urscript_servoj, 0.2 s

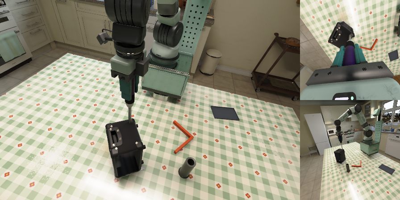R joints 18 21 19 101 -8 60 -78, 457 -49 356, 0 0 -100, -99 13 0, 30. Camera 764 76 651, -70 -14 -70, -28 95 9
servoj([0.3070, 0.3616, 0.3351, 1.7575, -0.1323, 1.0442, -1.3606])
rq_move(174)

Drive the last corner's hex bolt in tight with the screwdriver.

servoj([0.3058, 0.3733, 0.3319, 1.7796, -0.1373, 1.0118, -1.3549])
rq_move(255)
